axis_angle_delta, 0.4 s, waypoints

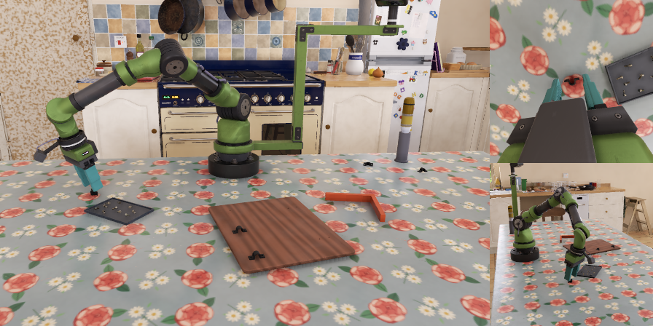R 182 -408 34, -19 21 -96, 75 66 0, 44. Camera 1259 -83 433, -95 9 -31, 9 100 1

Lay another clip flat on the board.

position: 0.4 -0.4 -1.6; rotation: 0.09 0.07 0.99 1.2
